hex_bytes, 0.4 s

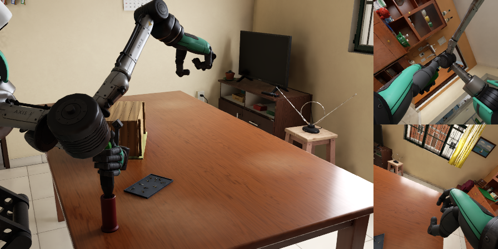R 26 181 1024, 9 94 32, 92 -20 34, 20, tips 17 22 106, 17 71 107, 6 44 74, -10 40 66, -21 39 59. L -248 357 881, -64 -26 -72, -77 24 60, 0, tips 65 -95 79, 21 -53 94, 5 -42 85, -11 -43 83, -29 -52 81. Base. Camera 582, 0 30 95, 100 0 0

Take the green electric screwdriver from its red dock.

800800800800800800CAE800800800800800800800800800800800800800800800800800800800800800FFF800800800800800800800800800800800800800800800800800800
